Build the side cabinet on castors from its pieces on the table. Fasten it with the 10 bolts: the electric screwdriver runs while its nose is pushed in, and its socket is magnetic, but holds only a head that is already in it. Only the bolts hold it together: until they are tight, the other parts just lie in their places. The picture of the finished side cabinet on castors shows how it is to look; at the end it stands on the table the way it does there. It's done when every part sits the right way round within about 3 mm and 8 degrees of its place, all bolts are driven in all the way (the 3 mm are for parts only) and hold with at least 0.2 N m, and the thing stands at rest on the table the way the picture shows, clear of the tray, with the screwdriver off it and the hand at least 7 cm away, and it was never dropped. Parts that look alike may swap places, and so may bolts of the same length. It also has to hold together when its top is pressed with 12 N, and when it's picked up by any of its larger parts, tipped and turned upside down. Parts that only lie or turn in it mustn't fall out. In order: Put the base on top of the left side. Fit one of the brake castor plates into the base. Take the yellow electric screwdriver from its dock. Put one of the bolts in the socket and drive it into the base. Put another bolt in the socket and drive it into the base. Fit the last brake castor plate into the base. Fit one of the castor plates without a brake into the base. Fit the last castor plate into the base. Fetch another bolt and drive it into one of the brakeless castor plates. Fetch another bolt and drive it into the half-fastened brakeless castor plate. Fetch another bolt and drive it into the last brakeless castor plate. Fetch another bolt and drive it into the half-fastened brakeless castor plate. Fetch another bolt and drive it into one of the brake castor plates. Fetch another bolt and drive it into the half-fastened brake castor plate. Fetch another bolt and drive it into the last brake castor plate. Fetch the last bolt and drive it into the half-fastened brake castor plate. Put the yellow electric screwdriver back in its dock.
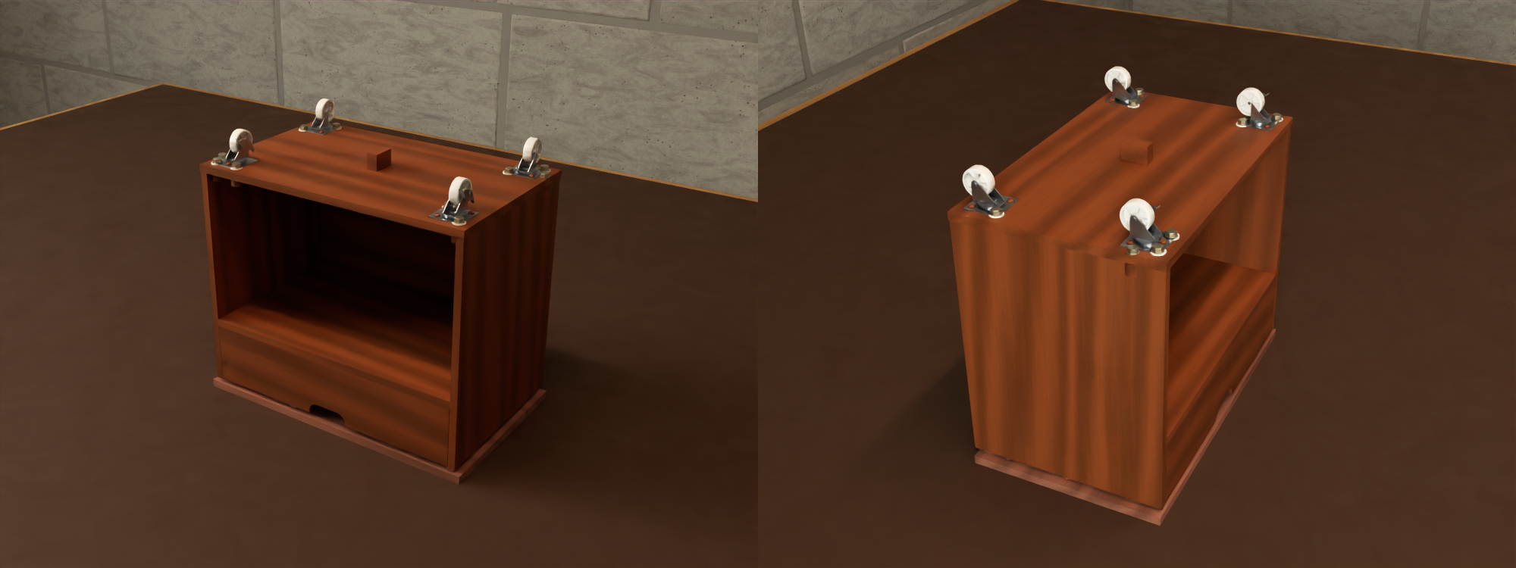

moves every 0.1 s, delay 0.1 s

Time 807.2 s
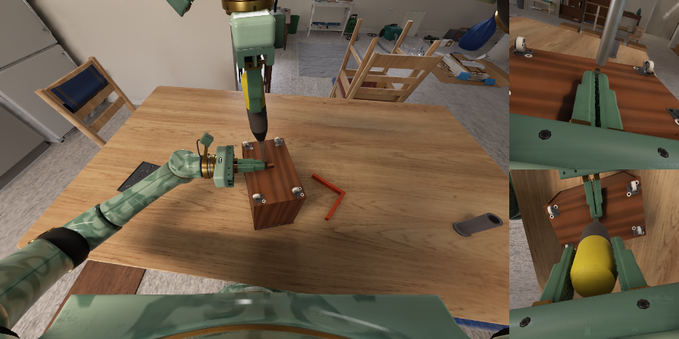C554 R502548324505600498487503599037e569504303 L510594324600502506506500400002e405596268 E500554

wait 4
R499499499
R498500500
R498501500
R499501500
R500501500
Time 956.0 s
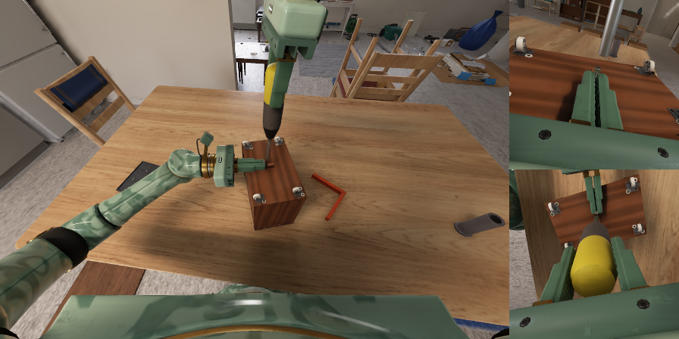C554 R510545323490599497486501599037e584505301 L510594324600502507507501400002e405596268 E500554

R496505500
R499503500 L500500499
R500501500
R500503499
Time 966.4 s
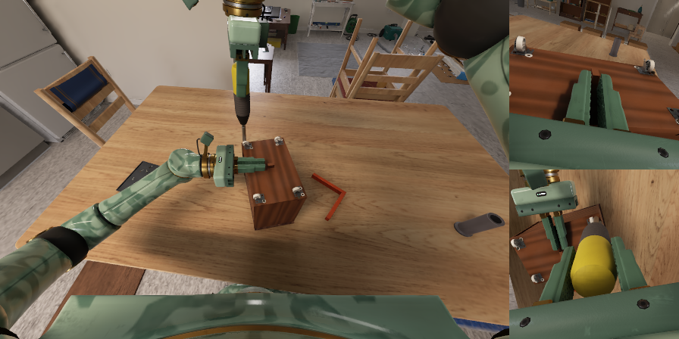C554 R494553345490599498486501599037e559510306 L510594324600503507507501400009e405596269 E500554

hold
R500502500
hold
hold
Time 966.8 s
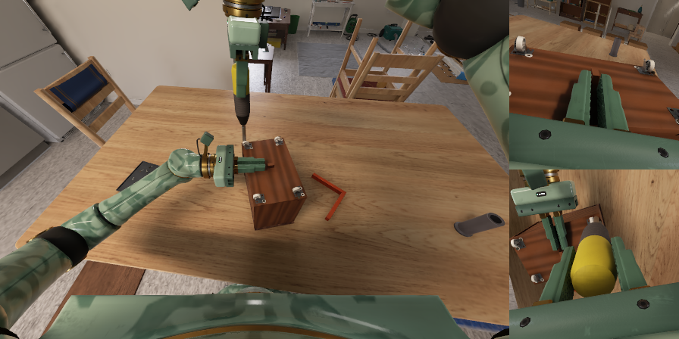C554 R494553345490599498486501599037e559510306 L510594324600503507507501400009e405596269 E500554

R500502499
hold
R500502500
hold
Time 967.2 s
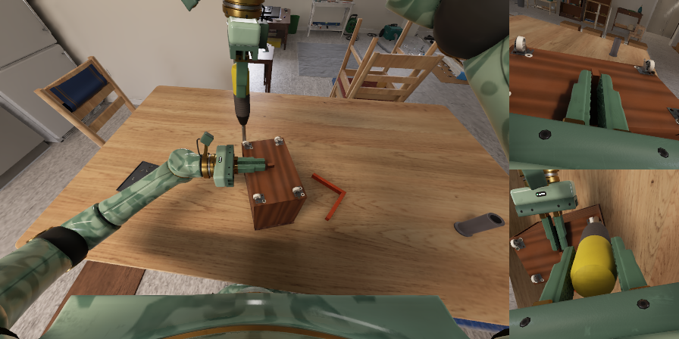C554 R494553345490599498486501599037e560510306 L510594324600503507507501400009e405596269 E500554

hold
R500502500
hold
hold
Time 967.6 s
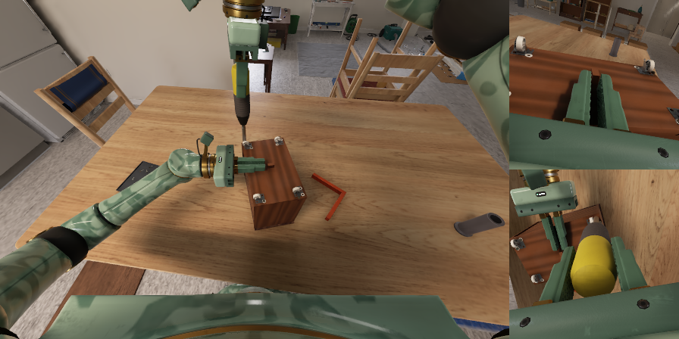C554 R494553345490599498486501599037e559510306 L510594324600503507507501400009e405596269 E500554

R501502500
hold
R500503500
hold
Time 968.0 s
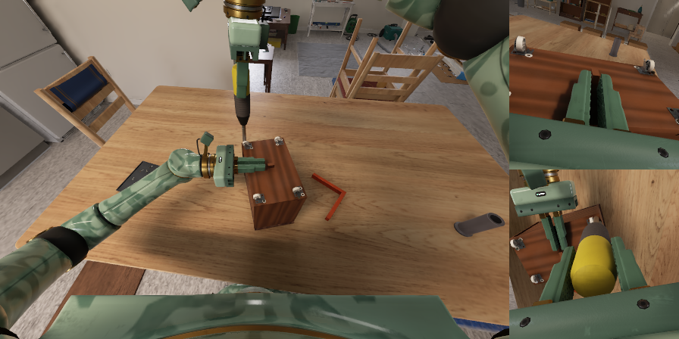C554 R494554345490599497486501599037e560510306 L510594324600503507507501400009e405596269 E500554

hold
hold
hold
hold
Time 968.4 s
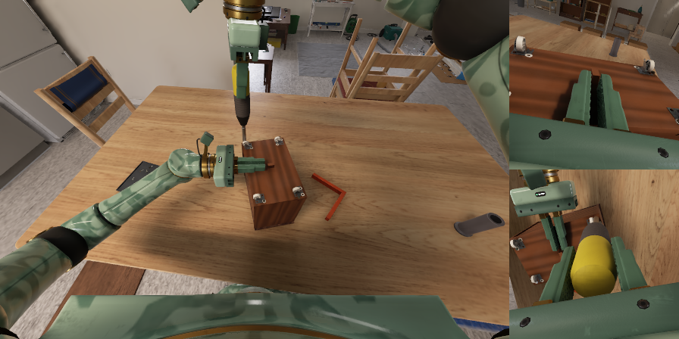C554 R494554345490599498486501599037e560510306 L510594324600503507507501400009e405596269 E500554

hold
hold
hold
hold
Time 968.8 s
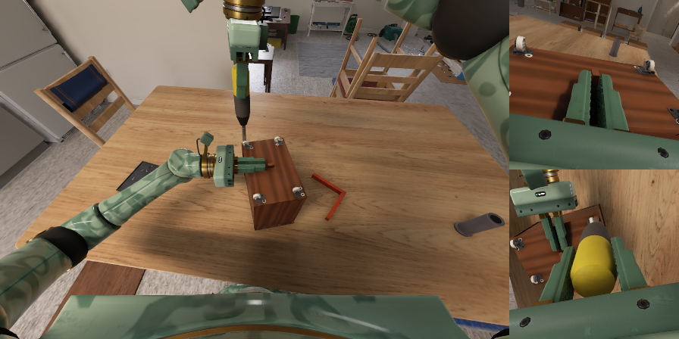C554 R494554345490599497486501599037e560510306 L510594324600503507507501400009e405595269 E500554

R501502499
hold
hold
hold
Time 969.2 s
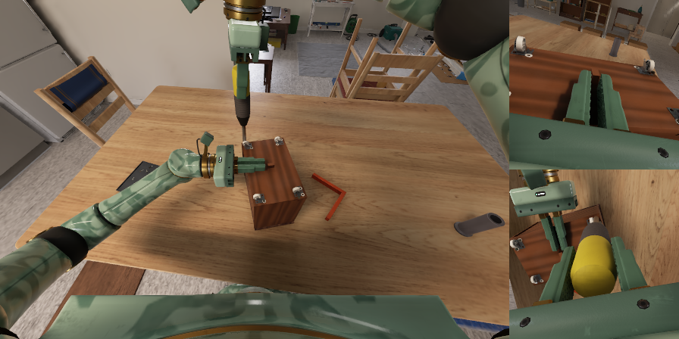C554 R494554345490599498486501599037e560510306 L510594324600503507507501400009e405596269 E500554

hold
R500502500
hold
hold
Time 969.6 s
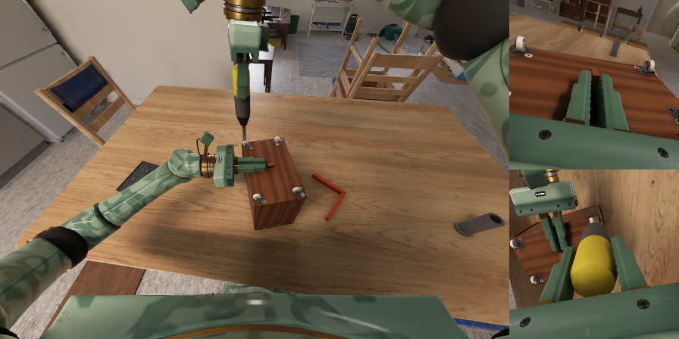C554 R494554345490599498486501599037e560510306 L510594324600503507506501400009e405596269 E500554

R500502500
hold
hold
hold
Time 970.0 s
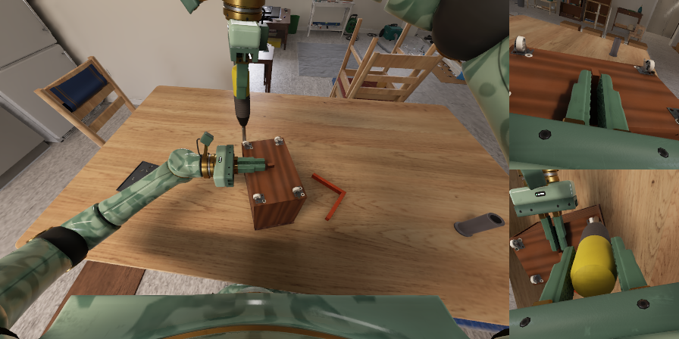C554 R494554345490599498486501599037e560510306 L510594324600503507507501400009e405596269 E500554

hold
hold
R501502500
hold
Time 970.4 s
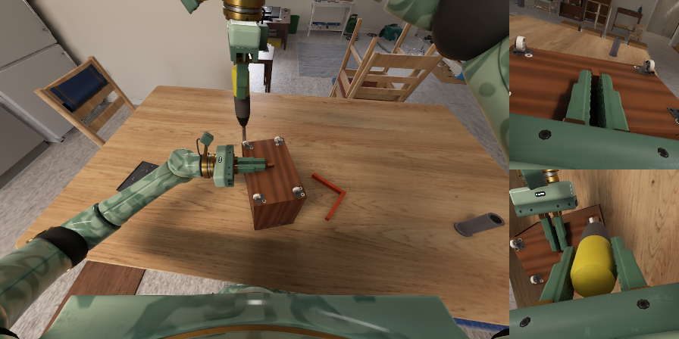C554 R494554345490599498486501599037e560510306 L510594324600503507507501400009e405596269 E500554

hold
R500502500
hold
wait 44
R501499500
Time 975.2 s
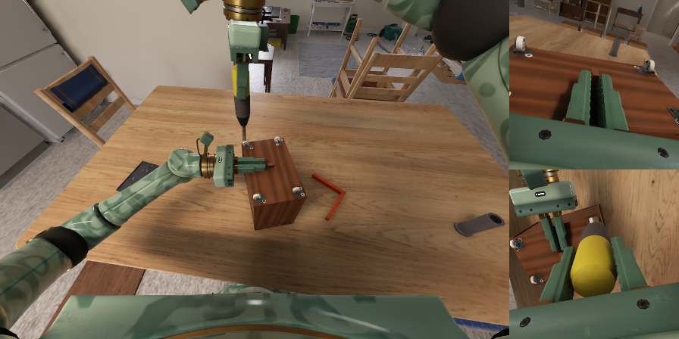C554 R494554345490599498486501599037e560510306 L510594324600503507507501400009e405596269 E500554

R501496500
R500492500
R500487499
R500478499
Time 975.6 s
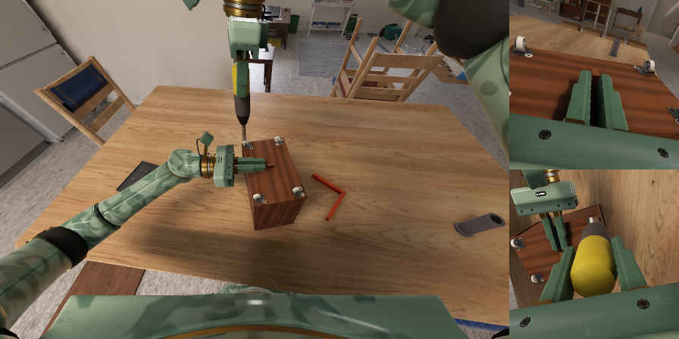C554 R494553345490599497486501599037e560510306 L510593324600503506506501400009e405595268 E500554

R502474498
R507477492
R513483485 L499499499
R518490478 L496496499
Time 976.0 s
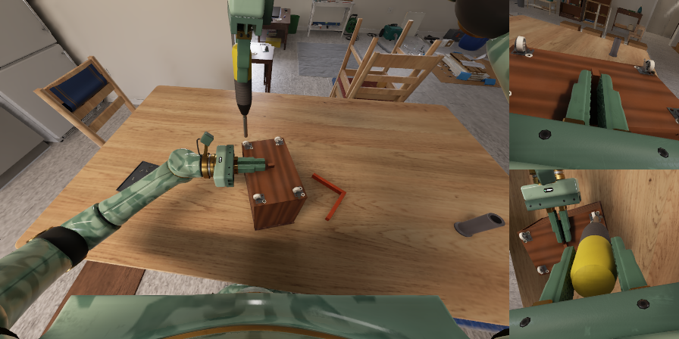C554 R497543342490599498486501599037e562504303 L510594324600503507506501400009e405595268 E500554

R519495475 L490492499
R520498473 L479485499497500501500
R520498473 L471483500493499502500
R520498473 L470492502485498504500
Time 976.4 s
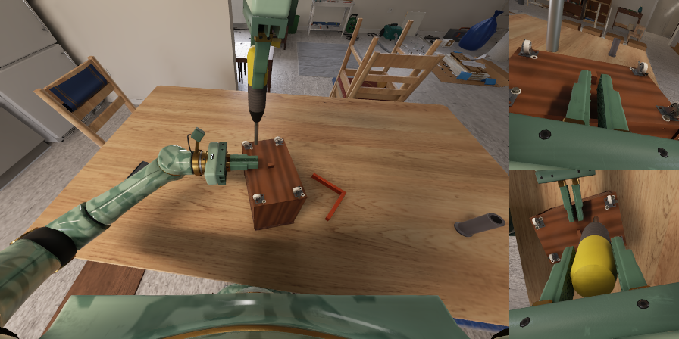C554 R504543333490599498486501599037e572503302 L504589324600504507507498400009e401593268 E500554

R519498476 L474503504477497506500
R515498482 L477508504473496507500
R510498487 L478509504472496507500
L476510503473496507500
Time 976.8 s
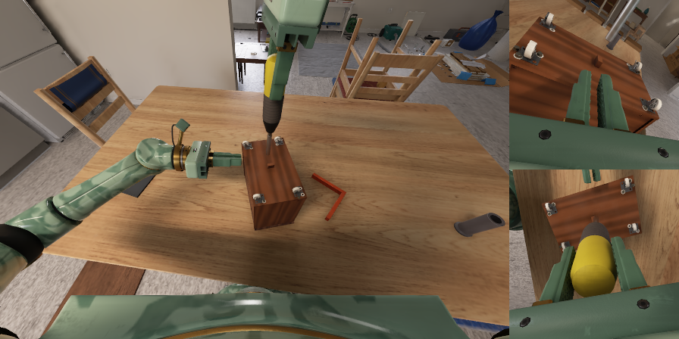C554 R511542325490599498486501599037e583502300 L493591325599515509513466407009e391585267 E500554

L476510503473495507500
L476510503473493507500
L477511504473492508500
L477511503473492508500
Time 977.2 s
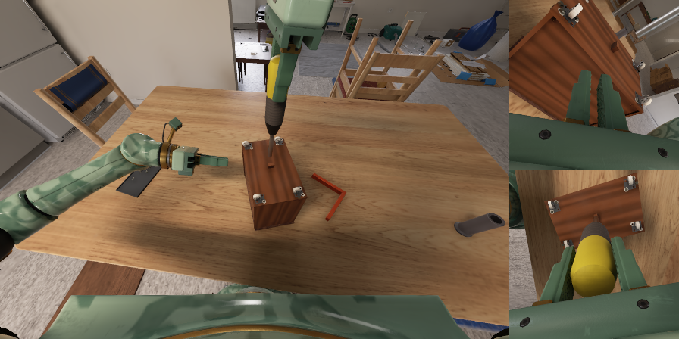C554 R512542324490599497486501599037e584502300 L482596327595529508527432432009e384576266 E500554

L477511502473491508500
L476510502474490508500
L476508504475490508500
L476508505475489507500
